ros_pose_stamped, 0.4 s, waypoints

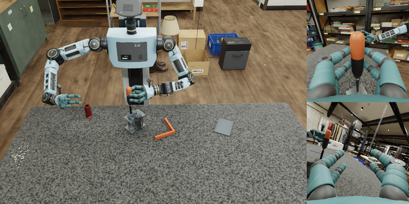R 503 -310 262, 47 83 30, 75 -56 36, 59, tips 19 -38 131, 19 37 131, -19 37 131, -19 -37 130. L 463 2 268, 27 -96 -2, -96 -27 0, 24, tips 19 19 131, 19 -21 130, -19 -21 131, -19 19 130. Base. Camera 1596 121 1146, -77 1 -63, 1 100 0
right_pose: {position: {x: 0.5035, y: -0.3103, z: 0.2616}, orientation: {x: -0.447, y: -0.389, z: -0.761, w: 0.264}}
right_gripper: {position: 0.0590}
right_thumb: {thumb_x: 0.0186, thumb_y: -0.0377, thumb_z: 0.1307}
right_index: {index_x: 0.0186, index_y: 0.0375, index_z: 0.1309}
right_middle: {middle_x: -0.0186, middle_y: 0.0375, middle_z: 0.1307}
right_ring: {ring_x: -0.0186, ring_y: -0.0372, ring_z: 0.1305}
left_pose: {position: {x: 0.4630, y: 0.0022, z: 0.2683}, orientation: {x: 0.568, y: -0.432, z: 0.560, w: 0.422}}
left_gripper: {position: 0.0241}
left_thumb: {thumb_x: 0.0187, thumb_y: 0.0190, thumb_z: 0.1311}
left_index: {index_x: 0.0186, index_y: -0.0213, index_z: 0.1304}
left_middle: {middle_x: -0.0186, middle_y: -0.0209, middle_z: 0.1305}
left_ring: {ring_x: -0.0186, ring_y: 0.0194, ring_z: 0.1304}
base: {forward: 0.0000, left: 0.0000, turn_left: 0.000}

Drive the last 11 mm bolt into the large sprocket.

right_pose: {position: {x: 0.5034, y: -0.3103, z: 0.2616}, orientation: {x: -0.447, y: -0.389, z: -0.761, w: 0.264}}
right_gripper: {position: 0.0595}
right_thumb: {thumb_x: 0.0186, thumb_y: -0.0379, thumb_z: 0.1307}
right_index: {index_x: 0.0186, index_y: 0.0378, index_z: 0.1309}
right_middle: {middle_x: -0.0186, middle_y: 0.0370, middle_z: 0.1308}
right_ring: {ring_x: -0.0186, ring_y: -0.0376, ring_z: 0.1305}
left_pose: {position: {x: 0.4623, y: 0.0013, z: 0.2638}, orientation: {x: 0.567, y: -0.432, z: 0.560, w: 0.422}}
left_gripper: {position: 0.0097}
left_thumb: {thumb_x: 0.0189, thumb_y: -0.0041, thumb_z: 0.1220}
left_index: {index_x: 0.0196, index_y: 0.0147, index_z: 0.1104}
left_middle: {middle_x: -0.0176, middle_y: 0.0160, middle_z: 0.1096}
left_ring: {ring_x: -0.0176, ring_y: -0.0157, ring_z: 0.1113}
